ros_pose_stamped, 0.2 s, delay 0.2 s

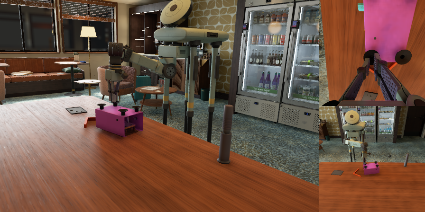R 790 258 145, 3 -4 -100, 98 21 2, 10. Base. Camera 1398 1391 419, -61 -76 -24, -78 62 2
pose: {position: {x: 0.7902, y: 0.2577, z: 0.1455}, orientation: {x: 0.629, y: 0.777, z: -0.007, w: 0.026}}
gripper: {position: 0.0101}
base: {forward: 0.0000, left: 0.0000, turn_left: 0.000}

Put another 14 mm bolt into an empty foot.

pose: {position: {x: 0.7904, y: 0.2576, z: 0.1597}, orientation: {x: 0.629, y: 0.777, z: -0.007, w: 0.026}}
gripper: {position: 0.0100}
base: {forward: 0.0001, left: 0.0003, turn_left: 0.000}
